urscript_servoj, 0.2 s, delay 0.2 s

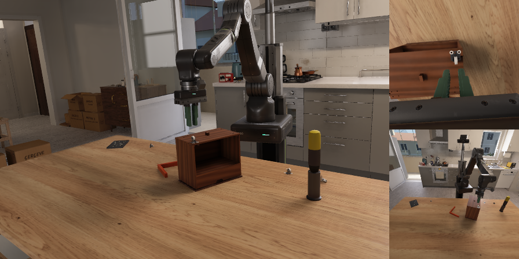R joints 2 46 65 -1 69 119, 654 -85 254, 2 -1 -100, 86 -51 2, 15. Torso joints 495. Base. Camera 1688 466 503, -86 -45 -23, -45 89 -7
servoj([0.0299, 0.7970, 1.1350, -0.0147, 1.1991, 2.0843])
rq_move(221)
set_torso([0.495])
set_base([0.000, 0.000, 0.0000])

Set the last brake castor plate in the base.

servoj([-0.0343, 0.7506, 1.2084, -0.0120, 1.1715, 1.8955])
